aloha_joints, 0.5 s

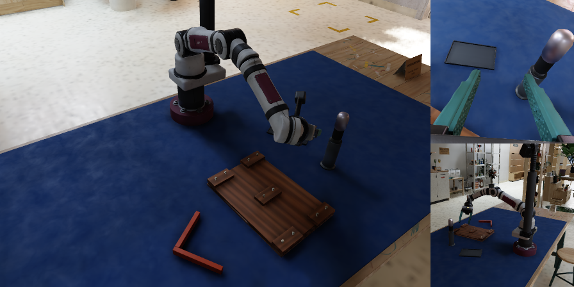R joints 7 64 52 4 123 2, 456 122 166, -36 76 -54, 88 47 8, 60. Camera 923 -510 741, -63 42 -65, 55 83 1
[0.115, 1.116, 0.910, 0.064, 2.150, 0.044, 0.75]

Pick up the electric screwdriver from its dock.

[0.116, 1.146, 1.023, 0.484, 1.906, 0.281, 0.75]
